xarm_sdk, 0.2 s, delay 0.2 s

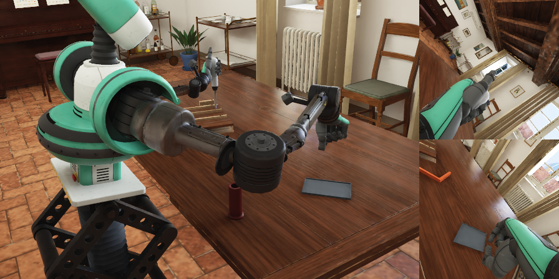R 570 -277 183, 1 0 -100, 87 49 1, 2, tips 18 35 106, 18 59 108, 7 44 75, -10 40 66, -21 39 60. L 715 481 275, 95 -17 24, -15 -98 -11, 0, tips 69 -94 79, 21 -34 76, 5 -28 64, -11 -26 60, -26 -30 66. Base. Camera -230 -1033 706, 44 79 -41, 86 -50 -4
right.set_servo_cartesian([569.8, -276.9, 182.7, 179.6, 0.2, 119.5])
right.set_gripper_position(14)
right.move_thumb(17.7, 34.7, 106.1)
right.move_index(18.3, 59.0, 107.6)
right.move_middle(6.6, 43.5, 74.6)
right.move_ring(-9.9, 40.2, 66.1)
right.move_little(-21.3, 39.0, 59.8)
left.set_servo_cartesian([714.7, 480.9, 275.4, -24.9, -74.4, -164.6])
left.set_gripper_position(0)
left.move_thumb(69.3, -93.5, 78.8)
left.move_index(21.0, -34.0, 75.8)
left.move_middle(5.4, -28.3, 64.4)
left.move_ring(-11.0, -26.4, 60.5)
left.move_little(-26.1, -29.7, 65.8)
base.move(0.0, 0.0, 0.0)

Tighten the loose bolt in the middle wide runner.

right.set_servo_cartesian([569.6, -277.1, 182.8, 179.5, 0.3, 119.4])
right.set_gripper_position(15)
right.move_thumb(17.4, 34.1, 106.4)
right.move_index(18.2, 59.0, 107.6)
right.move_middle(6.6, 43.6, 74.8)
right.move_ring(-10.7, 40.2, 66.1)
right.move_little(-20.8, 38.8, 59.2)
left.set_servo_cartesian([714.5, 481.0, 273.2, -25.3, -74.6, -164.2])
left.move_thumb(64.4, -95.4, 80.5)
left.move_index(21.2, -34.4, 70.4)
left.move_middle(5.1, -30.9, 59.4)
left.move_ring(-11.0, -28.1, 56.9)
left.move_little(-26.2, -31.1, 61.3)
base.move(0.0, -0.1, 0.0)
